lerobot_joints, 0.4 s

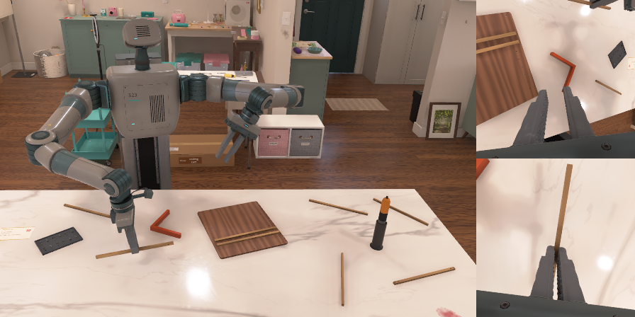R joints 84 25 -90 72 -90 80 -36, 731 -139 861, 1 12 -99, 99 -14 -1, 6. L joints 90 60 -75 112 -65 78 47, 541 221 1062, 0 -54 -84, -8 -84 54, 26. Torso joints 674. Base. Camera 1899 -187 1775, -84 29 -45, 31 95 3
{"right_j1.pos": 84.1, "right_j2.pos": 25.0, "right_j3.pos": -90.2, "right_j4.pos": 71.6, "right_j5.pos": -90.0, "right_j6.pos": 80.1, "right_j7.pos": -36.2, "right_grip.pos": 5, "left_j1.pos": 90.1, "left_j2.pos": 60.3, "left_j3.pos": -74.8, "left_j4.pos": 111.7, "left_j5.pos": -64.5, "left_j6.pos": 78.0, "left_j7.pos": 47.5, "left_grip.pos": 20, "t1.pos": 674.1, "forward.pos": 0.0, "left.pos": 0.0, "turn_left.pos": 0.0}

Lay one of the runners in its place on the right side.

{"right_j1.pos": 85.6, "right_j2.pos": 24.6, "right_j3.pos": -85.6, "right_j4.pos": 82.8, "right_j5.pos": -86.7, "right_j6.pos": 78.7, "right_j7.pos": -53.6, "right_grip.pos": 0, "left_j1.pos": 83.7, "left_j2.pos": 58.0, "left_j3.pos": -72.0, "left_j4.pos": 114.4, "left_j5.pos": -57.3, "left_j6.pos": 59.9, "left_j7.pos": 50.4, "left_grip.pos": 20, "t1.pos": 674.5, "forward.pos": 0.0, "left.pos": -0.1, "turn_left.pos": 0.0}
